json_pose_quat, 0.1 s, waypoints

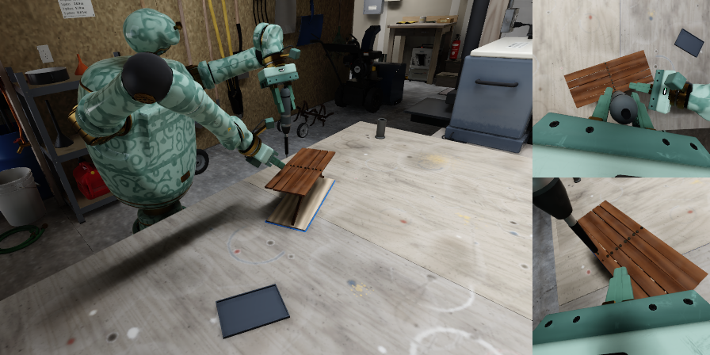R 521 -5 158, 46 56 -69, 77 -64 1, 0. L 531 56 322, 31 -26 -91, -64 -77 0, 31. Base. Camera 783 -847 601, -30 82 -48, 95 31 -6
{"right": {"position": [0.521, -0.005, 0.158], "rotation": [0.165, -0.831, -0.393, -0.358], "gripper": 0.000}, "left": {"position": [0.531, 0.056, 0.322], "rotation": [0.071, 0.920, -0.332, 0.194], "gripper": 0.031}, "base": [0.000, 0.000, 0.000]}

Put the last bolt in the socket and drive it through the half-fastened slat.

{"right": {"position": [0.522, -0.003, 0.148], "rotation": [0.165, -0.832, -0.393, -0.354]}, "left": {"position": [0.529, 0.055, 0.314], "rotation": [0.072, 0.920, -0.333, 0.193], "gripper": 0.000}}
